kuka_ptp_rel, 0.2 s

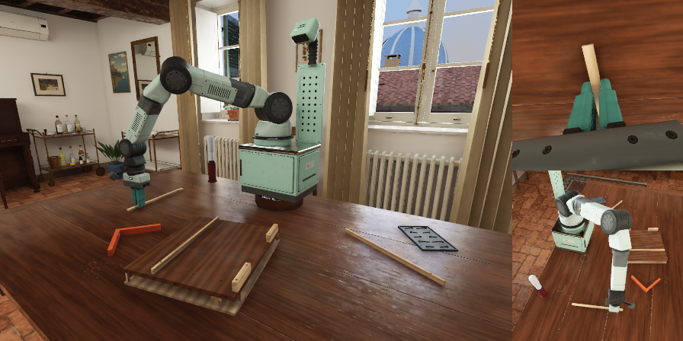R joints 32 67 -26 88 43 35 93, 349 -429 18, 0 0 -100, 12 -99 0, 11. Camera 928 534 406, -80 -55 -24, -57 82 -1

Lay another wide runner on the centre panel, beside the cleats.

PTP_REL {A1 -1.20, A2 -2.87, A3 0.15, A4 3.18, A5 -0.61, A6 -1.47, A7 -1.91}
GRIP(0.5)
